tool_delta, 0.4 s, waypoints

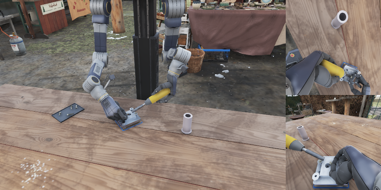R -106 626 792, 61 77 16, 26 0 -97, 0, tips 18 40 106, 19 55 107, 7 45 62, -10 43 56, -22 42 51. L 47 545 834, -88 42 -23, -46 -88 14, 25, tips 15 -25 125, 23 -65 125, 7 -64 124, -10 -43 56, -21 -42 51. Base. Camera 662, -2 54 84, 100 4 0

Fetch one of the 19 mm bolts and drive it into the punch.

R500500501t500504498i501494497m500500500r500500500l500500500 L500500511500500500485t503474492i498515495m500511495r500501500l500500500 B500500500
